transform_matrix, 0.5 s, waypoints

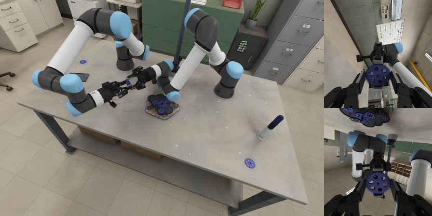R 515 -159 229, -87 50 0, -49 -85 -17, 55. L 485 -142 229, 87 -50 -1, -7 -16 99, 57. Camera 1088 195 796, -65 -16 -75, -32 95 7
right matrix: 0.086 -0.490 -0.868 0.515 0.150 -0.855 0.497 -0.159 -0.985 -0.172 0.000 0.229; gripper: 0.055
left matrix: 0.493 -0.074 0.867 0.485 0.853 -0.155 -0.499 -0.142 0.172 0.985 -0.013 0.229; gripper: 0.057

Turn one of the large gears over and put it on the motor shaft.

right matrix: 0.089 -0.489 -0.868 0.515 0.150 -0.855 0.497 -0.159 -0.985 -0.174 -0.002 0.229; gripper: 0.069
left matrix: 0.492 -0.083 0.867 0.485 0.853 -0.155 -0.499 -0.142 0.175 0.984 -0.005 0.229; gripper: 0.053
